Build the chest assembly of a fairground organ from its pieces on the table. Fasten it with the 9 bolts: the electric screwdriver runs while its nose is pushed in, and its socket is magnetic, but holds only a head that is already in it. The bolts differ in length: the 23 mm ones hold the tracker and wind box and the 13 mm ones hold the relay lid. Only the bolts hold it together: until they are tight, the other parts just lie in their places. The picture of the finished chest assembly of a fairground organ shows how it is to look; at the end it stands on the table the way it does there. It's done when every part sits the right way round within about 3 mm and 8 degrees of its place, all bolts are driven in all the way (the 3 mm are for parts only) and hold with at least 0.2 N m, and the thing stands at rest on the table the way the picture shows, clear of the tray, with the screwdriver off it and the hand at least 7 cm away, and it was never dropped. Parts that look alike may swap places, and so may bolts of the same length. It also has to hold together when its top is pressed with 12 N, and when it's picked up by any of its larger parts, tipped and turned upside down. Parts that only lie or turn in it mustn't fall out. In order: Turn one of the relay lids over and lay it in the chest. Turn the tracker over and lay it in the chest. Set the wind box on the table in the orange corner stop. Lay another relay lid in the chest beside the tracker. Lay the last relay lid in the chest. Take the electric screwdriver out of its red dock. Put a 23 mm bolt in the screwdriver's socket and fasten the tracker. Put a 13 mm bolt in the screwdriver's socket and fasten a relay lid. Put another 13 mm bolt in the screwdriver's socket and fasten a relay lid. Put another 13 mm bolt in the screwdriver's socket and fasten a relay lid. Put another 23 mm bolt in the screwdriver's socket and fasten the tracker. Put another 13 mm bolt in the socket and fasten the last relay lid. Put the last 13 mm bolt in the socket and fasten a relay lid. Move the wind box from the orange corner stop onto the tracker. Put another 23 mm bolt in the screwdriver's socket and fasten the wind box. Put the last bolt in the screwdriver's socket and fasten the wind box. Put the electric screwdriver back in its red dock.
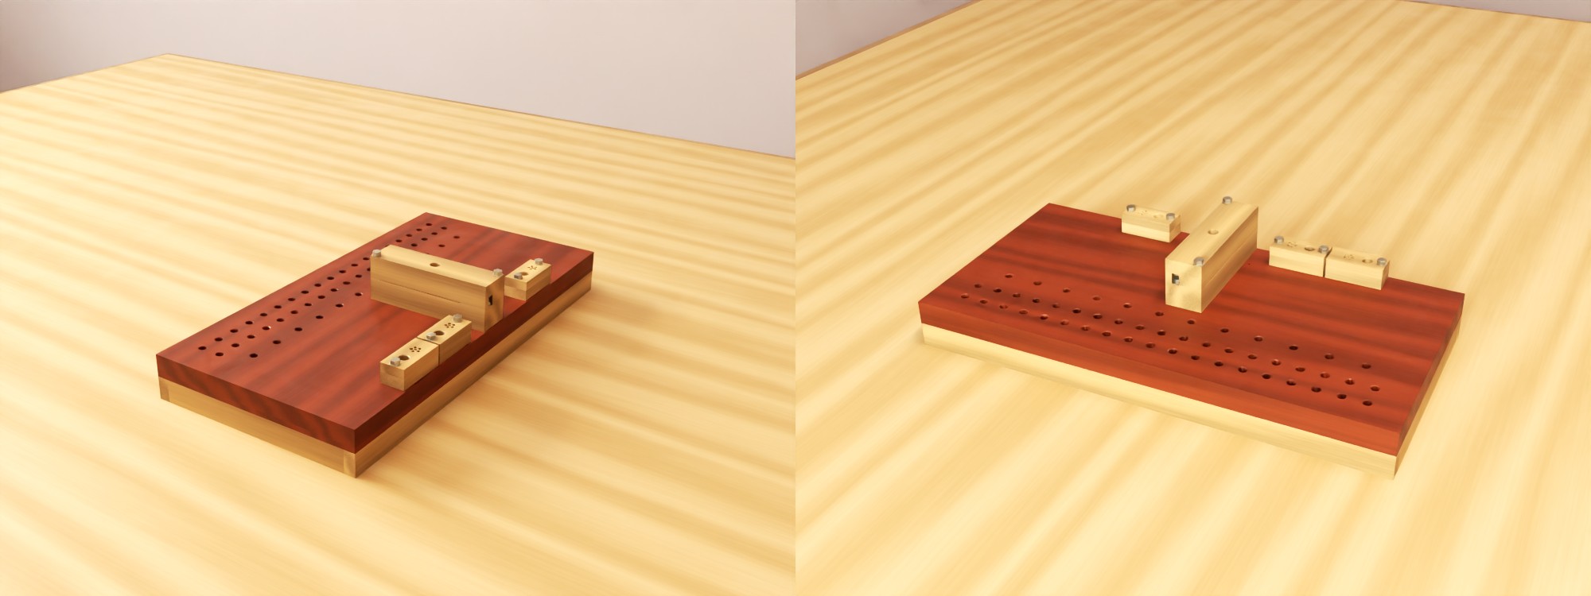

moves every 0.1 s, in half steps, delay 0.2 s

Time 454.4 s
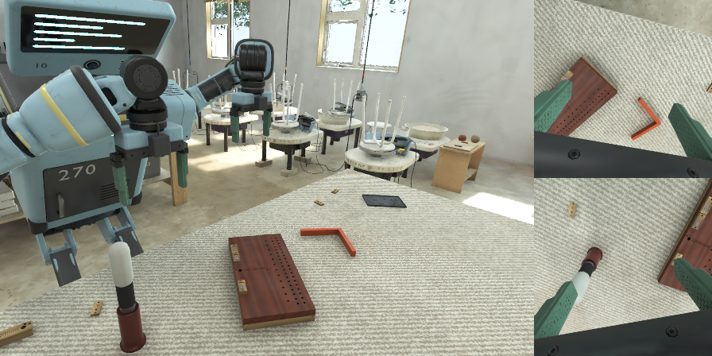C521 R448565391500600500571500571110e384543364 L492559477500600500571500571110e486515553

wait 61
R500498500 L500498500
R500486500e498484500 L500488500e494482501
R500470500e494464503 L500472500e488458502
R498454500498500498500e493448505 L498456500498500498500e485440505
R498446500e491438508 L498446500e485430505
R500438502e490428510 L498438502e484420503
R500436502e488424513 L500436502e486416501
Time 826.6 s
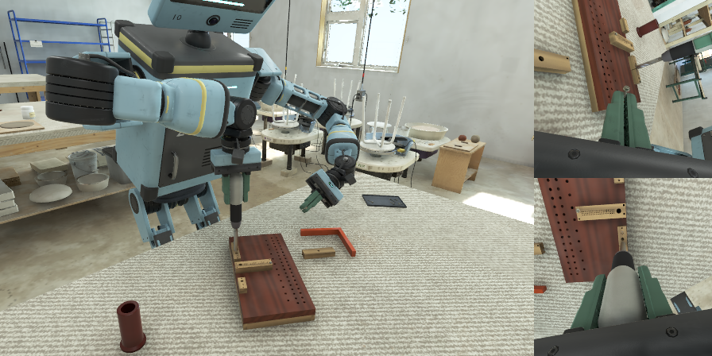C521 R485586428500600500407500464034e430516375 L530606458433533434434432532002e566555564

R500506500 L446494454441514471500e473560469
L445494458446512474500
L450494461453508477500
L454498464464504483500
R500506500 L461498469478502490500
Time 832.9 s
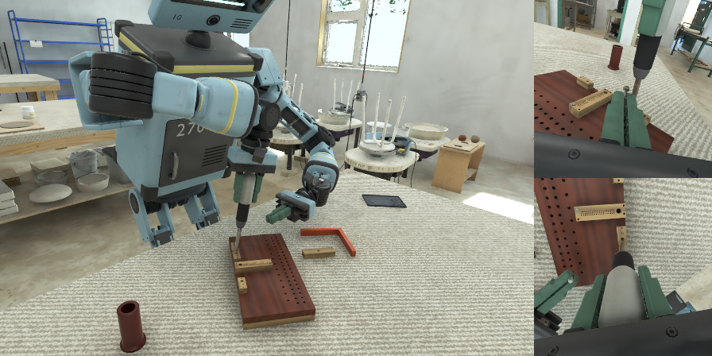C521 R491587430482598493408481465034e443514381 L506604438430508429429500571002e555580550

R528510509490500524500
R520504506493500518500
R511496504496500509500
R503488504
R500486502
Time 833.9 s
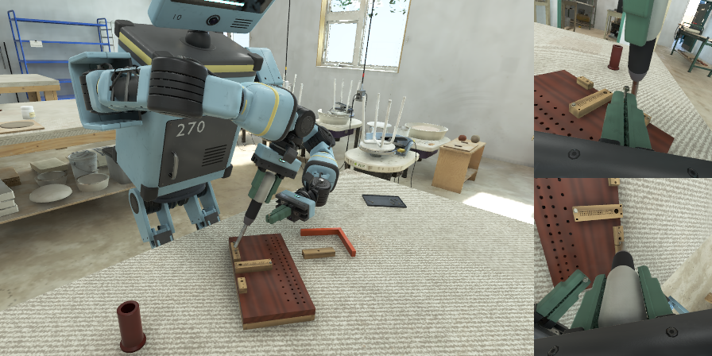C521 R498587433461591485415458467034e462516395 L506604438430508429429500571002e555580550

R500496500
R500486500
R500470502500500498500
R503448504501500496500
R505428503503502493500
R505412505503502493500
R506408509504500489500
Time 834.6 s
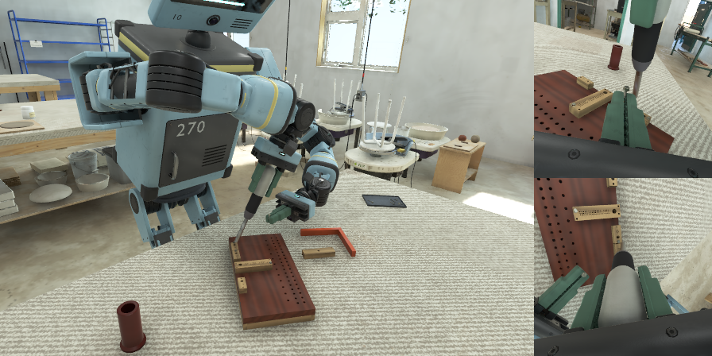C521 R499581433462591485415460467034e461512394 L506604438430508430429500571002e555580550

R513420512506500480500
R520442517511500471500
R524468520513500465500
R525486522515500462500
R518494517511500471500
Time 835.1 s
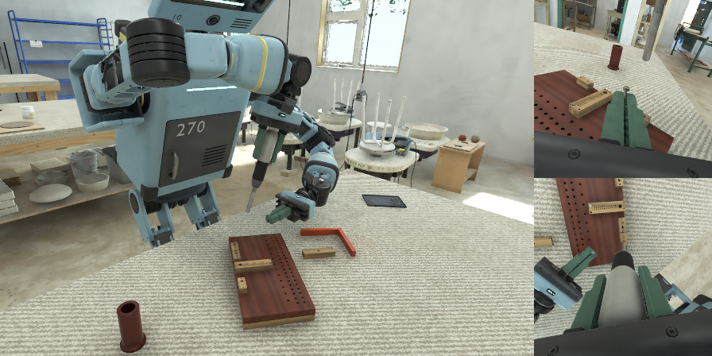C521 R502560436477597491409476466034e454501392 L506604438430508430429500571002e555580550

R510498510507500482500
R505500505504500491500
hold
hold
R500498500
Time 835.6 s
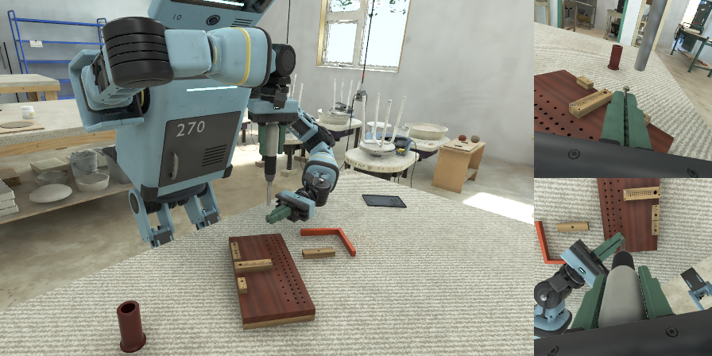C521 R506558440500600500406500465034e449502388 L506604438430508429429500571002e555580550

L500500500500500500509
hold
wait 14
R500500500
R502506498
R501512496
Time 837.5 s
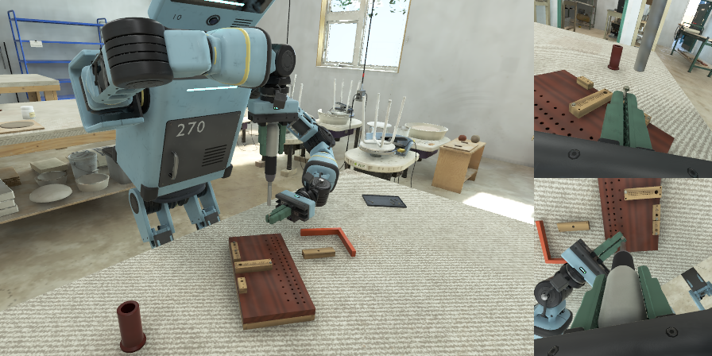C521 R506558440500600500406500465034e449502387 L506604438430508430429500571003e555580550

R501516494
R501516494
R501512496
R502510498
R500508498
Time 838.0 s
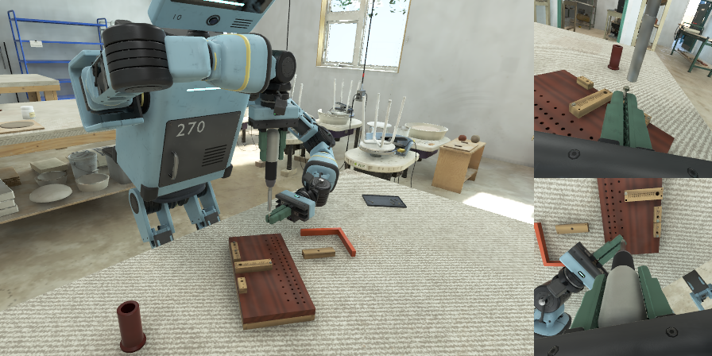C521 R506562439500600500406500465034e449504387 L506604438430508429429500571003e555580550

R500506500
R500504502
R498502502
R496502501 L498498500498500500509
R496502499
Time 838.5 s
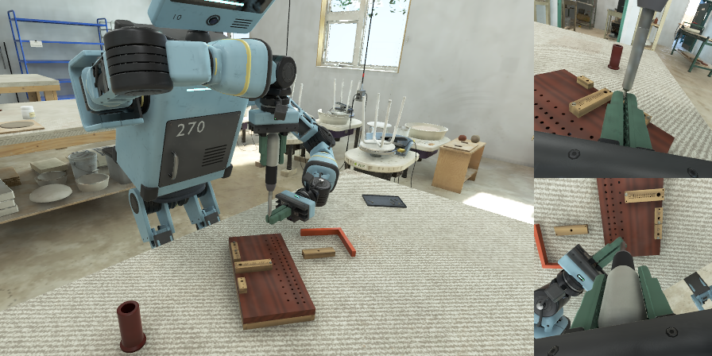C521 R506564438500600500406500465034e449505387 L506604438430509429429500571003e555580550

R499502494
R504500497
R507500503
hold
R499500504e498492502
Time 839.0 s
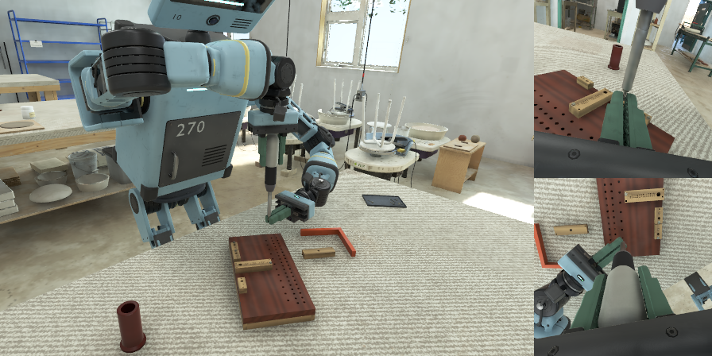C521 R506565438500600501406500465034e449506387 L505604438430508429429500571003e555580551

R496500501
R497500496
R500506498 L500500500
R502508500
R502512502
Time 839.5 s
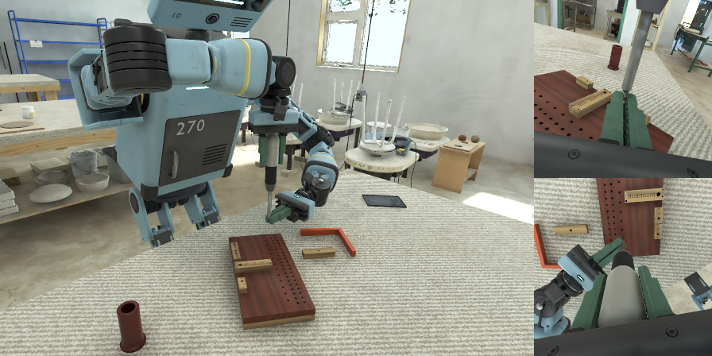C521 R506565438500600500406500465034e449505387 L505604438430508429429500571003e554579550

R500512500
hold
R500506500
hold
hold
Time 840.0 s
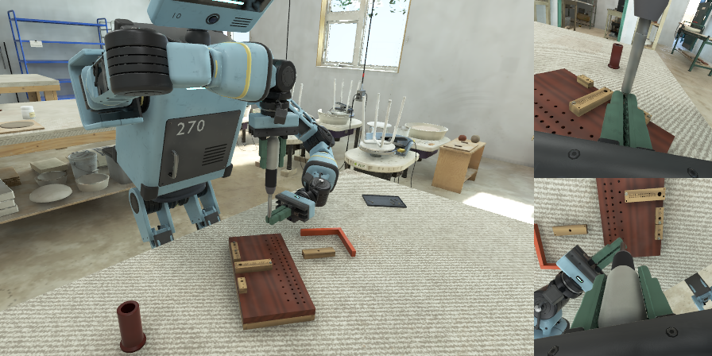C521 R506566438500600500406500465034e449506387 L506605438430509429429500571003e554579551

R500500500
R500494500
R500492500
hold
hold
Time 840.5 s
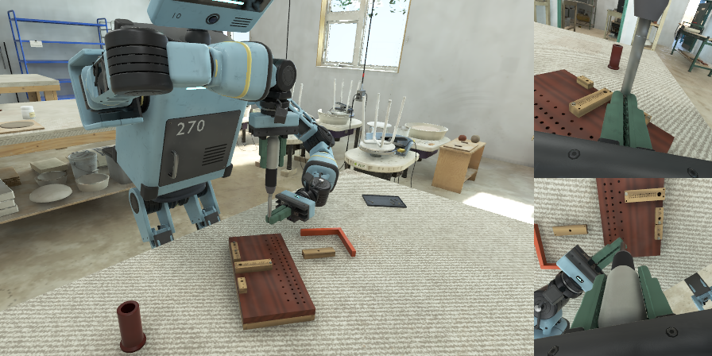C521 R506566438500600500406500465034e449505387 L506604438430508429429500571003e554579550

hold
hold
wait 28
L500502500500500500514
L500502500500500500512
hold
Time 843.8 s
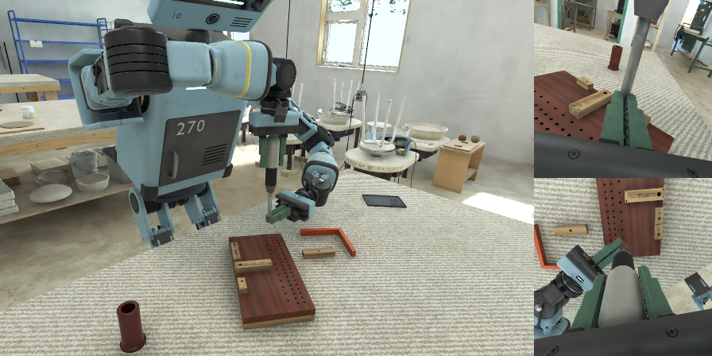C521 R506565438500600500406500465034e449505387 L506604438430508429429500571006e554580551

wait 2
L502498502
L507498507
L520500517504500501500
L529502525511500504500
R495500497 L539502533523498512500e527468525
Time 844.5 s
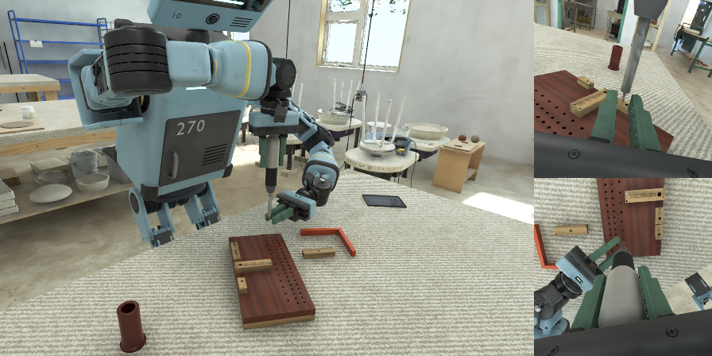C521 R506565438500600500406500465034e449505387 L507604439430508429429500571014e554579551

R488500490 L548506539534496518500
R476502480 L551508543545492524500
R466502470 L553504543554490526500
R454514464 L552506545558488527500
R447520459e443506468 L554504545558484527500
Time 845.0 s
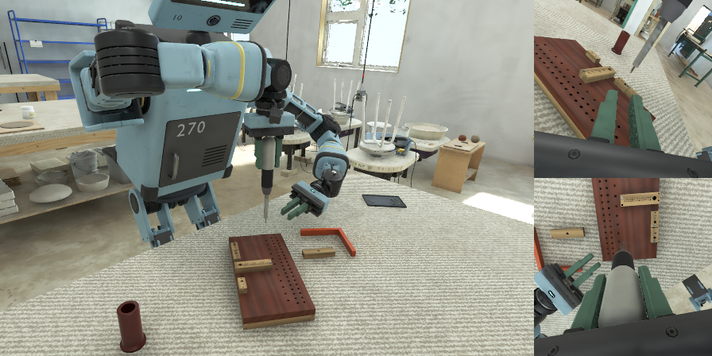C521 R503566435500600500406500465034e446506384 L519605449431518430429468562014e561570559

R445528460 L554506545558482527500
R450534461 L556506544558480527500e516440519
R461534469 L557504544556478528500
R471532475 L557506544556476526500
R480528483 L557508544556472526500
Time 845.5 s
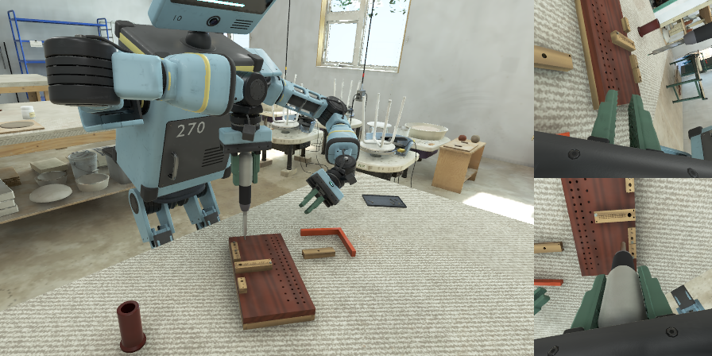C521 R489573424501600500406501465034e431509376 L534606461435538434436426521014e567553566

R490514490 L559502543554470524500
R495506497 L557504544554468524500
L557504544553466522500
L557504544553464522500
L557504544551462521500
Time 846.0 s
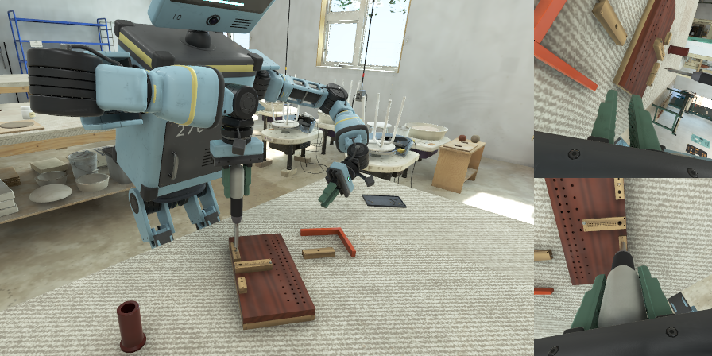C521 R486579421500600500406500465034e426513374 L549608473441555441458416465014e568542572

R500498500 L557504542549460519500
L557502544549458519500e500472510
L557502544548456517500
L558502546546454515500
L558504548546454515500
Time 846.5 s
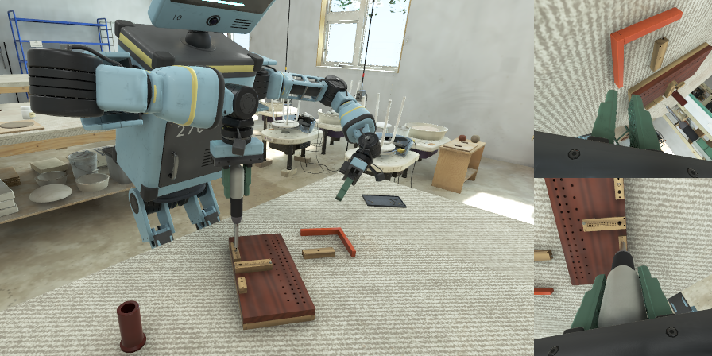C521 R486579421500600500406500465034e426513374 L565609485449570449495439421014e567534576

L558504548543452514500
L560504545543450512500
L560504545541448510500
L560504545538446509500
L560504545538444509500
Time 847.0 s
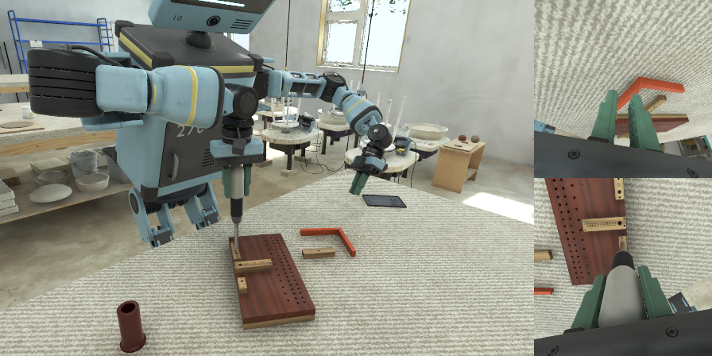C521 R486579421500600500406500465034e426513374 L580609498460582460540477412014e566531579

L560504545536444507500
L560504547536444505500
L560504547533442502500e501488496
L558504546531442500500
L560508547531440500500
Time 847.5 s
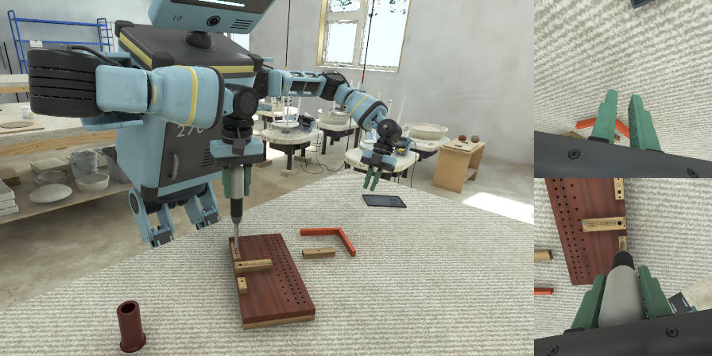C521 R486579421500600500406500465034e426513374 L597611511472592472581507442014e566529580

L558518548528440499500
L560518545526438495500
L560522547526438495500
L560526547523438493500
L560528545520438490500
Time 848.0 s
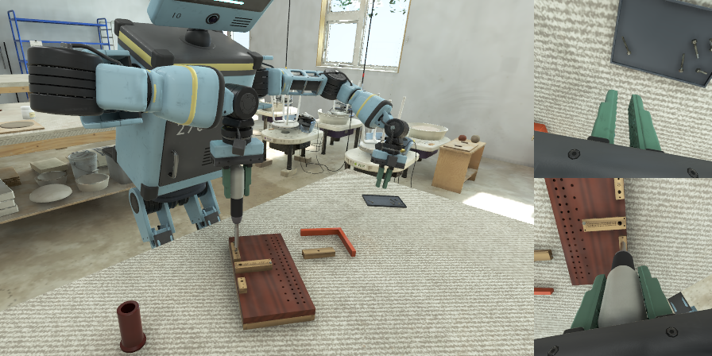C521 R486579421500600500406500465034e426512374 L613614524485598485599515498014e567528578

L556530544518442490500e511502475
L546528538515448491500
L536518528511462492500
L524508518507476493500
L510508510503488495500
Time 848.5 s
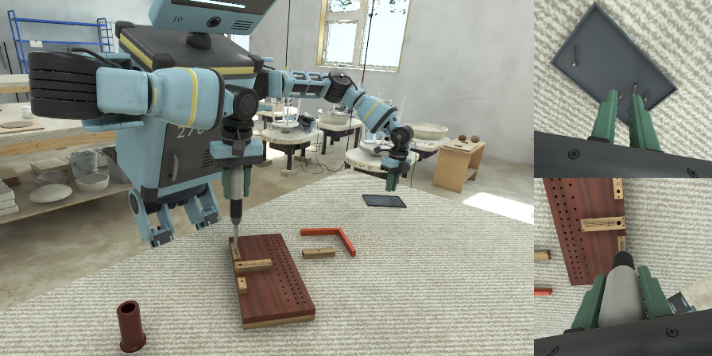C521 R486579421500600500406500465034e426513374 L628622536498600498585503552014e570530570

hold
hold
L500500500500500500500
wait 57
R500502498
R501506494
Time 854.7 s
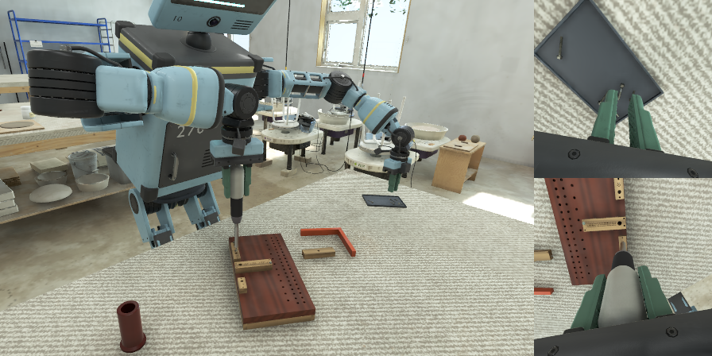C521 R486579421500600500406500465034e426513374 L629623537500600499582501557014e570530570

R500508492
R501506494
R502506498
R502506500
R500506500
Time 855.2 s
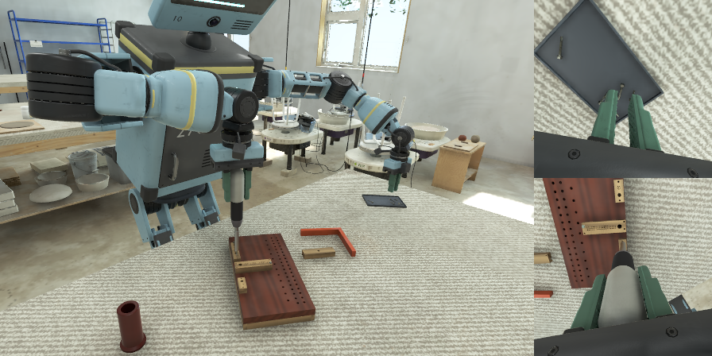C521 R486581420500600500406500465034e425514373 L629623537500600499582501557014e570530570

R500506500
R500506500
R500504500
R500502500 L498508502
R500502500 L495518505
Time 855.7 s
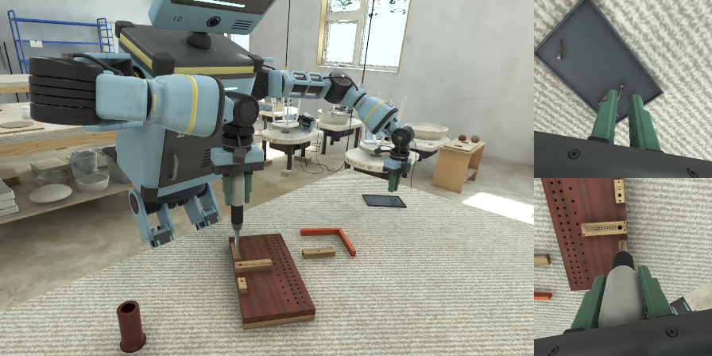C521 R486583420500600500406500465034e426516373 L629623537500600499582501557014e570530570

L493530505500498500500
L491538506
L495536505
L498528502
L500518500
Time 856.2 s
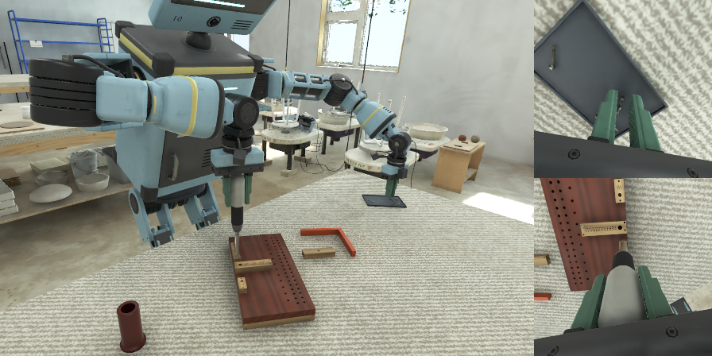C521 R486584420500600500406500465034e426516373 L627630538500600499582501558014e570532569

L500510500
hold
hold
L500504500500500500486
hold
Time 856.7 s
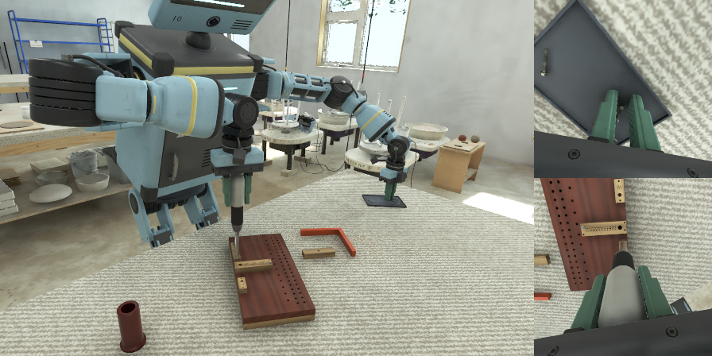C521 R486584420500600500406500465034e426516373 L627633538500600499582500558014e571534567

hold
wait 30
R500500500 L498502498
R500502502 L498496500
R500504502 L494490501
R500504500 L488486502
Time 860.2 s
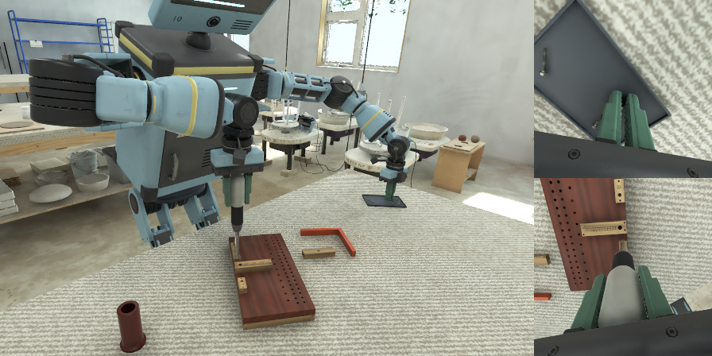C521 R486584420500600500406500465034e426516373 L628633538500600499582500558006e571534567

R500504500 L478488502
R500504500 L466494505
L464502505
R500504500 L474510503
L488512500
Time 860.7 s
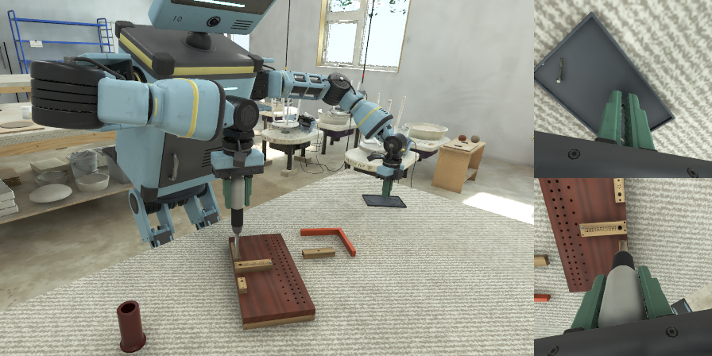C521 R486585420500600500406500465034e426517373 L623630539500600499582500558006e569532573

L496510499
R502504500 L500508498
hold
R500504500 L502500500500500500514
R498504500 L502500500500500500511
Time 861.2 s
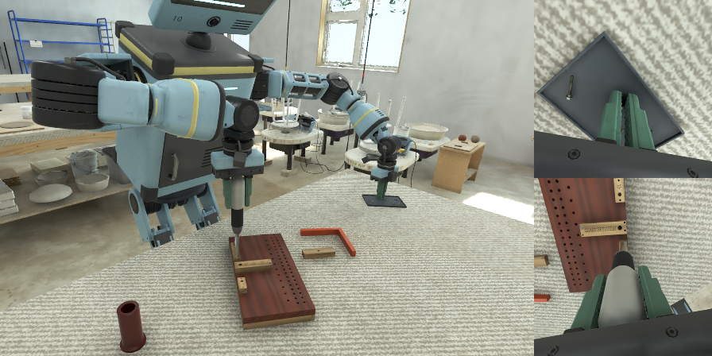C521 R486585420500600500406500465034e426517373 L619633539500600499582500558006e568532575

hold
R500506498
hold
L500498500
R500504500 L500492498
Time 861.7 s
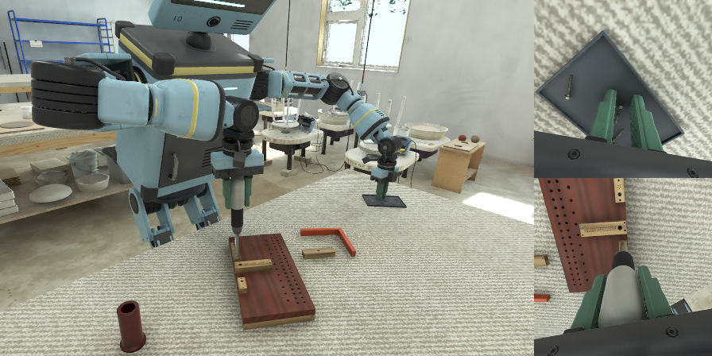C521 R486585420500600500406500465034e426517373 L619633539500600499582500558017e568532574

R500506502 L503484495500502500500
R498506500 L506476491500506500500
L511472484500510500500
R500506498 L514470479500514500500
L514472477500514500500
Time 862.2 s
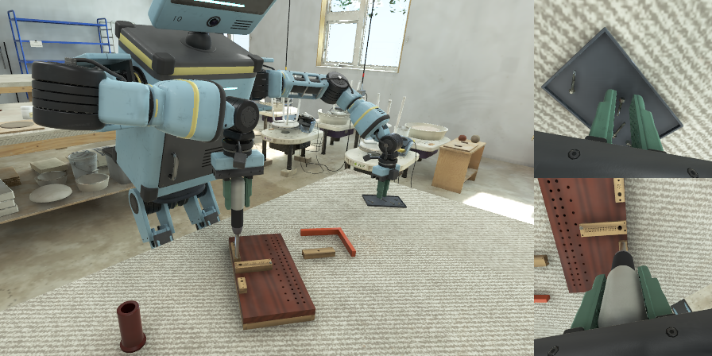C521 R486586420500600500406500465034e426517373 L620629538500600499583500555017e568531575

R500506500 L510476480500512500500
L508484486500508500500
L505492493
L503498495500502500500
R500506500
